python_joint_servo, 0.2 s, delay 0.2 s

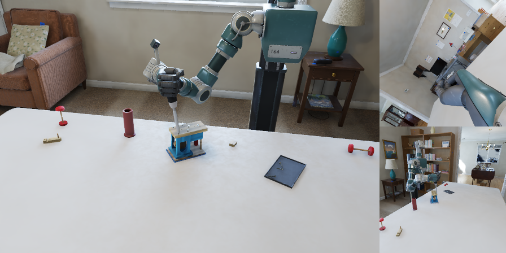R joints 14 29 32 100 96 -62 39, 549 -329 316, 35 93 11, 93 -36 3, 0, tips 36 65 102, 20 41 66, 6 39 66, -10 34 66, -22 30 63. Torso joints 648. Base. Camera 1397 -197 662, -85 -12 -51, -15 99 1
arm.servo_j([0.236, 0.499, 0.554, 1.743, 1.673, -1.077, 0.689])
arm.gripper.move(0.000)
arm.move_thumb(0.036, 0.065, 0.102)
arm.move_index(0.020, 0.041, 0.066)
arm.move_middle(0.006, 0.039, 0.066)
arm.move_ring(-0.010, 0.034, 0.066)
arm.move_little(-0.022, 0.030, 0.063)
torso.move(0.648)
base.move(0.000, 0.000, 0.000)

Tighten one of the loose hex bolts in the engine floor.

arm.servo_j([0.237, 0.504, 0.533, 1.759, 1.646, -1.069, 0.695])
arm.move_thumb(0.035, 0.068, 0.101)
arm.move_index(0.020, 0.046, 0.055)
arm.move_middle(0.006, 0.044, 0.054)
arm.move_ring(-0.010, 0.040, 0.047)
arm.move_little(-0.022, 0.040, 0.044)
